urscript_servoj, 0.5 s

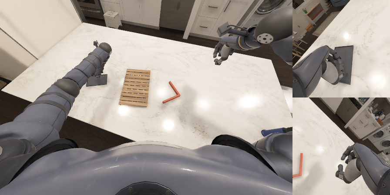R joints 72 76 -56 128 64 -87 60, 471 -329 275, 0 0 -100, 98 -21 0, 6, tips 18 32 106, 18 62 108, 6 44 74, -10 41 66, -21 39 60. L joints 58 21 -55 53 26 -115 147, 609 337 33, 13 10 -99, 59 -80 0, 0, tips 18 -41 106, 19 -54 107, 6 -45 63, -10 -43 56, -22 -42 50. Torso joints 664. Base. Camera 114 -1 596, 47 -1 -89, -2 -100 0
servoj([1.2495, 1.3290, -0.9778, 2.2322, 1.1130, -1.5243, 1.0424]) # right
rq_move(238) # right
set_thumb([0.018, 0.032, 0.106]) # right
set_index([0.018, 0.062, 0.108]) # right
set_middle([0.006, 0.044, 0.074]) # right
set_ring([-0.010, 0.041, 0.066]) # right
set_little([-0.021, 0.039, 0.060]) # right
servoj([1.0114, 0.3733, -0.9653, 0.9173, 0.4612, -1.9985, 2.5640]) # left
rq_move(255) # left
set_thumb([0.018, -0.041, 0.106]) # left
set_index([0.019, -0.054, 0.107]) # left
set_middle([0.006, -0.045, 0.063]) # left
set_ring([-0.010, -0.043, 0.056]) # left
set_little([-0.022, -0.042, 0.050]) # left
set_torso([0.664])
set_base([0.000, 0.000, 0.0000])

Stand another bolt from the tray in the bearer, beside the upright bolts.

servoj([1.2482, 1.3293, -0.9786, 2.2329, 1.1115, -1.5230, 1.0433]) # right
set_ring([-0.010, 0.040, 0.066]) # right
servoj([1.1065, 0.2741, -1.1024, 0.8554, 0.4885, -1.8842, 2.1737]) # left
set_thumb([0.018, -0.046, 0.103]) # left
set_index([0.020, -0.049, 0.105]) # left
set_middle([0.007, -0.045, 0.063]) # left
set_little([-0.021, -0.042, 0.050]) # left
set_base([0.000, 0.000, -0.0005])
